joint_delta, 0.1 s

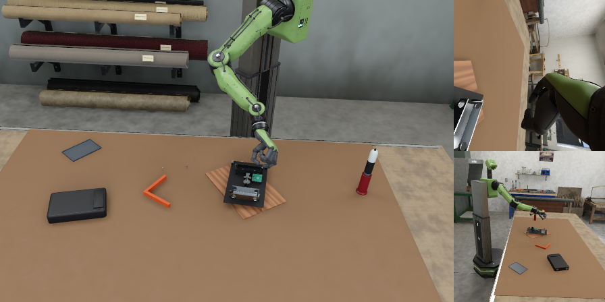R joints -15 63 85 -30 20, 453 -642 955, 15 -73 -67, 99 11 10, 6, tips 17 31 106, 19 60 108, 7 44 74, -10 41 66. Torso joints 799. Base. Camera 1191 -1643 1953, -54 59 -60, 72 70 4

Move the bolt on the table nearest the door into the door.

R452507507457609494t502514492i503484490m500500498r500500497 B500500500
